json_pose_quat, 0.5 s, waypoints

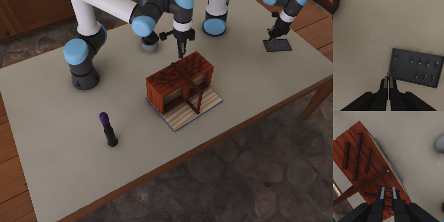R 344 -8 243, 0 0 -100, -90 43 0, 13. L 368 590 84, -13 -9 -99, 26 96 -12, 2. Camera 1093 -509 1119, -48 27 -83, 49 87 0
{"right": {"position": [0.344, -0.008, 0.243], "rotation": [0.000, -0.533, 0.846, -0.002], "gripper": 0.013}, "left": {"position": [0.368, 0.590, 0.084], "rotation": [0.059, -0.134, -0.988, 0.053], "gripper": 0.002}}

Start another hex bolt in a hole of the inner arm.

{"right": {"position": [0.382, 0.079, 0.265], "rotation": [0.002, -0.833, 0.553, -0.003]}, "left": {"position": [0.386, 0.484, 0.127], "rotation": [0.207, 0.075, -0.954, 0.204], "gripper": 0.000}}
